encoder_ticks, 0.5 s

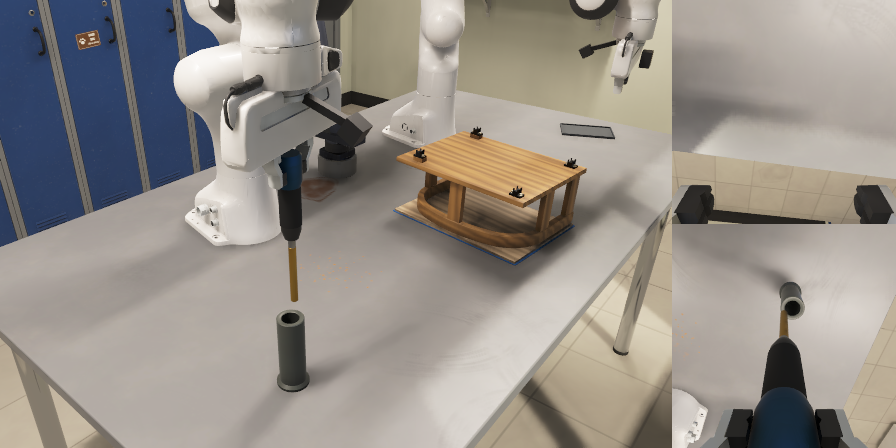R joints 3 -17 -34 134 -9 59 -36, 452 -617 329, 2 1 -100, 19 -98 0, 34. L joints -35 -5 25 141 3 44 -2, 523 441 230, 0 0 -100, -17 99 0, 80. Camera 939 -1093 620, -58 67 -47, 76 65 0
2078,1859,1657,3576,1940,2720,1634,34,1646,1988,2338,3649,2083,2550,2022,80

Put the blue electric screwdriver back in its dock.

2078,1879,1644,3560,1951,2713,1615,0,1645,1988,2338,3649,2084,2551,2022,80
